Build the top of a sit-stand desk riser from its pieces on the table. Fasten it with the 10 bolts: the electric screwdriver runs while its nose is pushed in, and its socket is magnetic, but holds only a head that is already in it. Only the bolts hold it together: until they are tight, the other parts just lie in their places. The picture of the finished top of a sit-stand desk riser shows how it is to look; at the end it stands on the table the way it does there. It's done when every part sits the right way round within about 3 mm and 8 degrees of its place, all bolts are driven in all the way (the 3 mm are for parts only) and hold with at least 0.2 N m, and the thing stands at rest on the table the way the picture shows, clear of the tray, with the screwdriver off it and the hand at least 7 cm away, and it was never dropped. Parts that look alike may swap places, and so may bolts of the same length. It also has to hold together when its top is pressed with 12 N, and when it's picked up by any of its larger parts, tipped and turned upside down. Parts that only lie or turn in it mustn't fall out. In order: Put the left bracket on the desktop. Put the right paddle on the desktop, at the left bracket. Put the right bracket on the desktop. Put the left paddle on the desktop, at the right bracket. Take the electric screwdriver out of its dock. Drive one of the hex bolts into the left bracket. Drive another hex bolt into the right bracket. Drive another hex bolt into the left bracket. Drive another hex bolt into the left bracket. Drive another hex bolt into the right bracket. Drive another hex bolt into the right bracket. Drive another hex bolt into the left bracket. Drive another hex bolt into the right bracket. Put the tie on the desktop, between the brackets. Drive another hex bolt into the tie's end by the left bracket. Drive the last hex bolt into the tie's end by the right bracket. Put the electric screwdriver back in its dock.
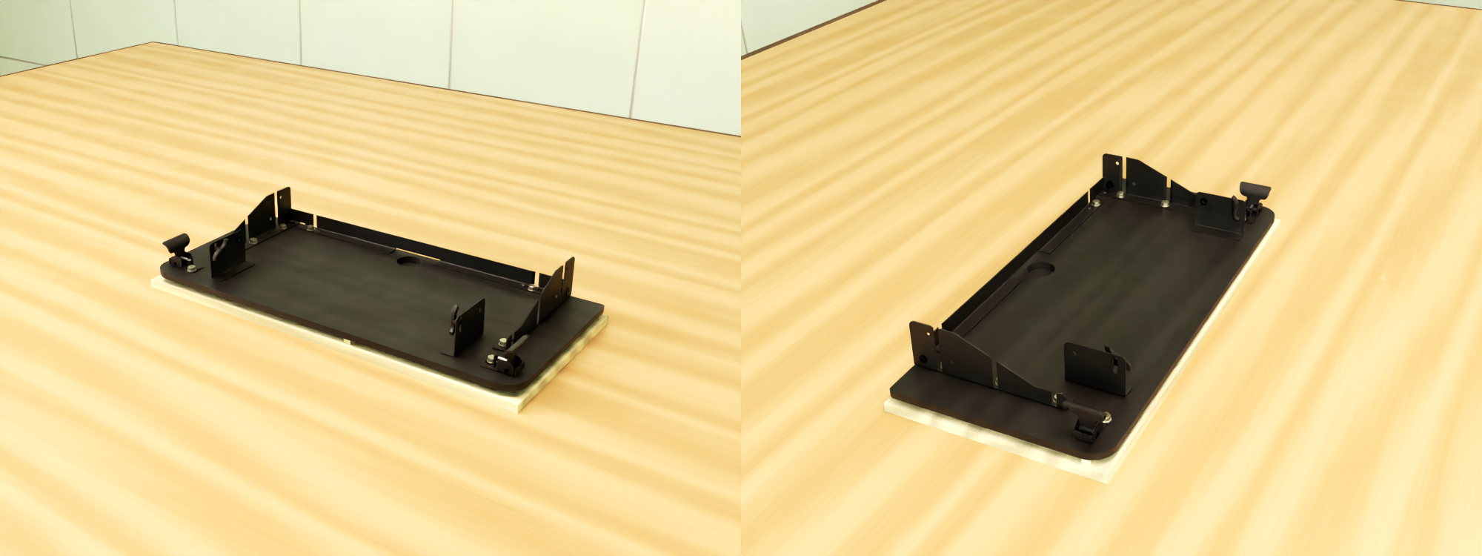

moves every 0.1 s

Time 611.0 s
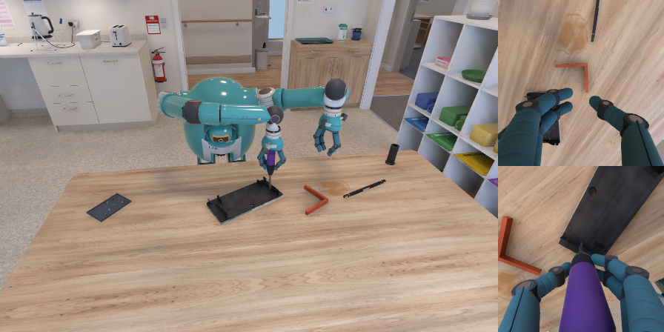C533 R524669512500600504407499538024t500480644i512522646m488520645e449609513 L573639495500600500553500415024t500521645i512480647m488480647e593610561

hold
R500511500
hold
hold
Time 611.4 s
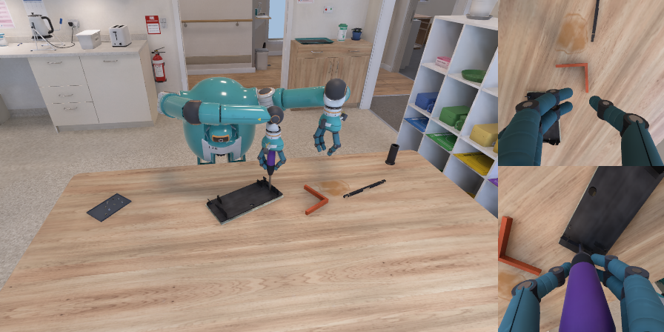C533 R524669512500600504408499538024t500480644i512522646m488520645e449609513 L573639495500600500553500415024t500521645i512480647m488480647e593610561

hold
hold
R499511500
hold
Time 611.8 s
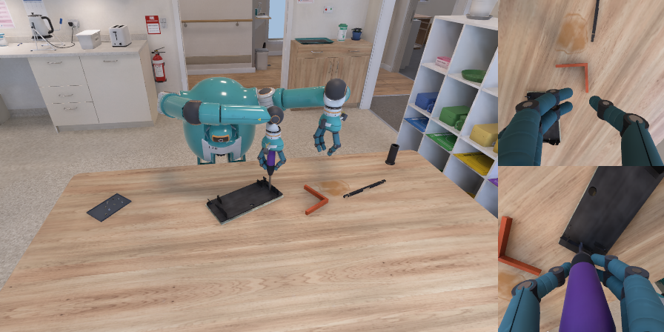C533 R524669512500600504407499538024t500480644i512522646m488520645e449609513 L573639495500600500553500415024t500521645i512480647m488480647e593610561

hold
hold
hold
hold
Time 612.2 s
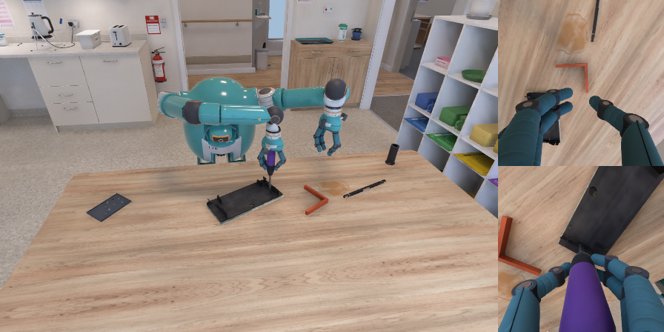C533 R524669512500600504407499538024t500480644i512522646m488520645e449610513 L573639495500600500553500415024t500521645i512480647m488480647e593610561

hold
hold
Re506580494
Le500500500
hold
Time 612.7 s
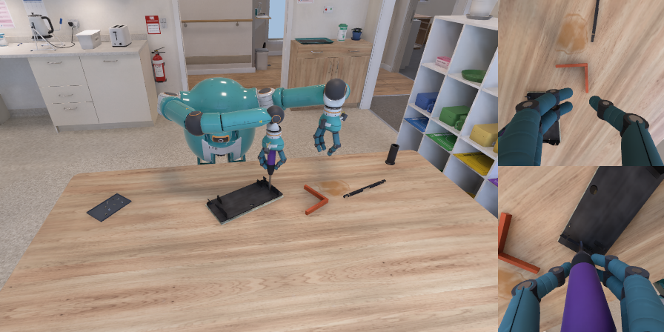C533 R524669513500600504407498536024t500480644i512522646m488520645e451625512 L573639495501600500553500415024t500521645i512480647m488480647e593609561

hold
hold
hold
hold
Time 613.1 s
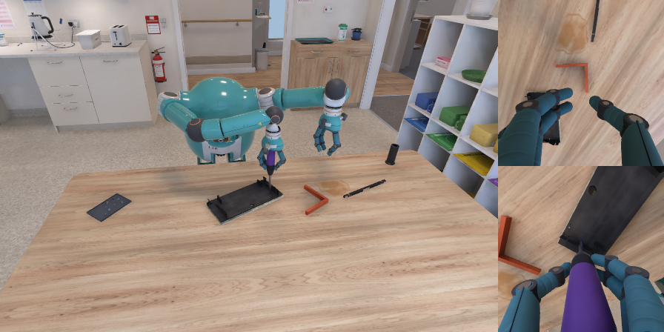C533 R524669512500600504407499538024t500480644i512522646m488520645e451628512 L573639495500600500553500415024t500521645i512480647m488480647e593610561

hold
hold
hold
hold
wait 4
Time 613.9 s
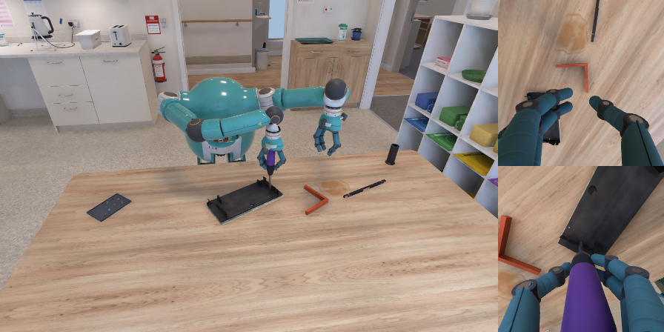C533 R524669512500600504407499538024t500480644i512522646m488520645e451628512 L573639495500600500553500415024t500521645i512480647m488480647e593610561

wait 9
R500509499
R500508499
R499505499e498497499
R499502499
R497500498501500499500e493495496
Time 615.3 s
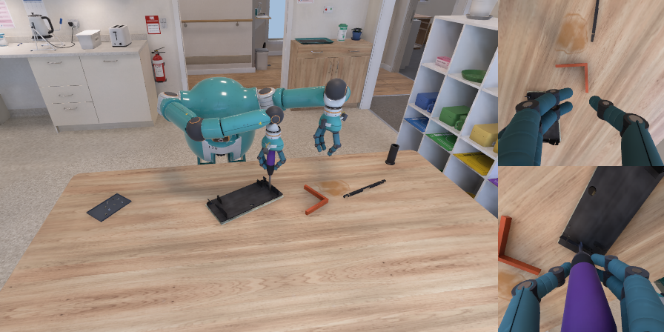C533 R524669512500600504407498538024t500480644i512522646m488520646e451626512 L573639495500600500553500415024t500521645i512480647m488480647e593609561

R494499495503500496500
R490500492505500493500
R487502490507500490500
R485503489509500489500
